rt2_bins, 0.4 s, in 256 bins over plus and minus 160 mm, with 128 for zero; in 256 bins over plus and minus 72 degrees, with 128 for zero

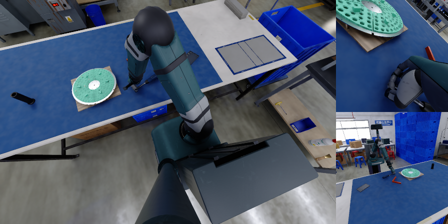R 490 237 0, -22 3 -98, 94 28 -20, 0, tips 18 41 106, 20 53 107, 6 45 63. Base. Camera -7 155 707, 34 -12 -93, -33 -95 0

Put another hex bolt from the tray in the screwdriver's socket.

0 130 128 128 137 105 130 255 128 128 128 128 128 128 128 128 128 128 128 128
